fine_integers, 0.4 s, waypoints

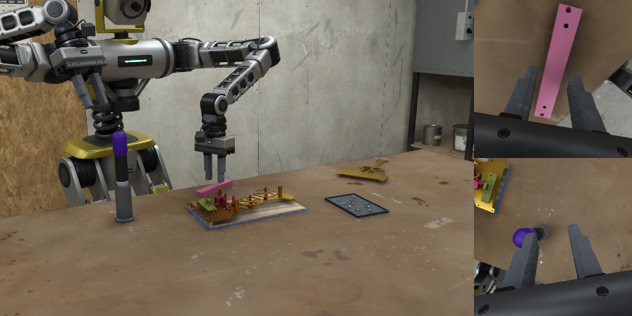R 397 -288 297, 41 11 -91, 25 -97 0, 33. L 377 74 41, 1 -2 -100, -99 -17 -1, 34. Base. Camera 1396 -805 450, -70 67 -25, 69 72 -1
39683,-28784,29698,-29894,-3854,-6642,3333,37711,7403,4127,23994,-20173,317,3380,0,0,0

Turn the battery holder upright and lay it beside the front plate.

39677,-28782,29700,-29894,-3853,-6644,3333,37567,8119,10540,24000,-20171,155,3380,-3,-11,-4
